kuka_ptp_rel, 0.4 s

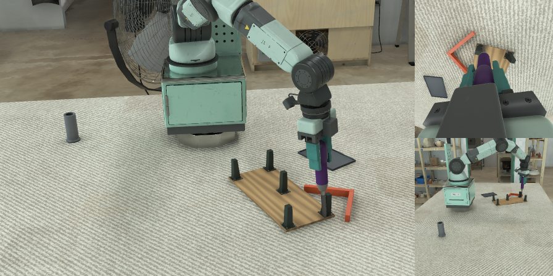R joints -8 61 37 71 -33 55 -1, 539 267 168, -1 11 -99, 73 -68 -8, 35. Camera 1819 -6 840, -91 0 -42, 3 100 -4

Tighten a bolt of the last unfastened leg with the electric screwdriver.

PTP_REL {A1 16.19, A2 2.15, A3 8.87, A4 9.50, A5 5.33, A6 -10.97, A7 -11.97}
GRIP(0.4)
